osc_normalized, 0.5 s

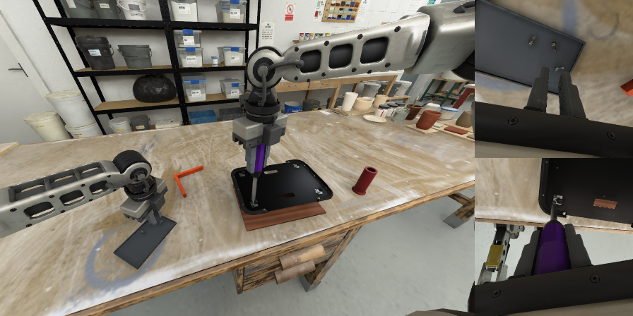R 404 -184 241, 0 1 -100, 26 -97 -1, 29. L 493 102 50, 10 5 -99, 80 -59 5, 15. Base. Head -20 35. Camera 123 -30 483, 77 -28 -57, -34 -94 0

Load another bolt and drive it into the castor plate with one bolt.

[0.000, 0.000, 0.000, 0.000, 0.000, 0.000, 1.00, 0.068, 0.090, -0.054, -0.091, 0.117, 0.518, 0.73, 0.000, 0.000, 0.000, 0.000, 0.000]
